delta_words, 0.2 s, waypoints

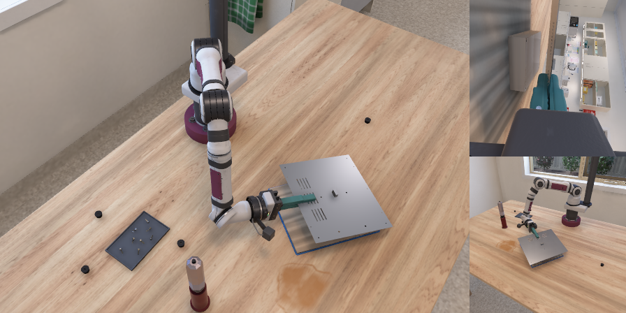R 210 912 602, 95 14 29, 14 -99 3, 0. Camera 986, 1 77 63, 100 -1 0

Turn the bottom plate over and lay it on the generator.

R right 1 down 6 near 1 tipright 1 close 1
